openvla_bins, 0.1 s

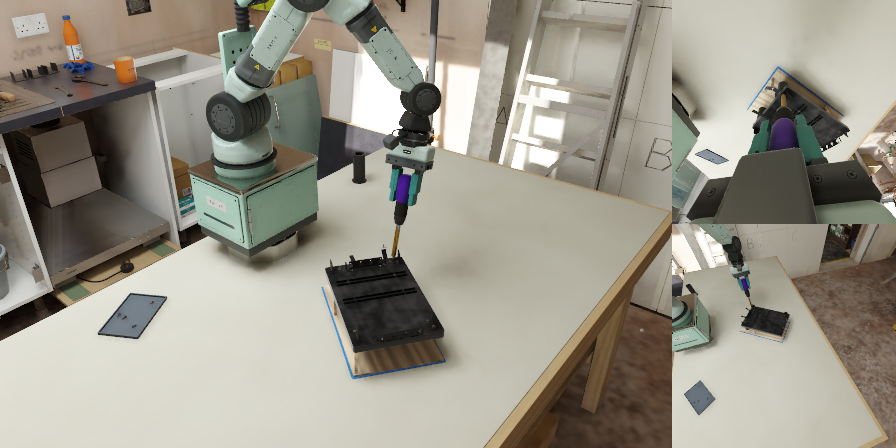R 152 -60 1332, -13 95 30, 87 25 -43, 35. Camera 838, -3 -87 -50

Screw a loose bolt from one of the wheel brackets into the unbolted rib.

127 124 126 128 129 129 67
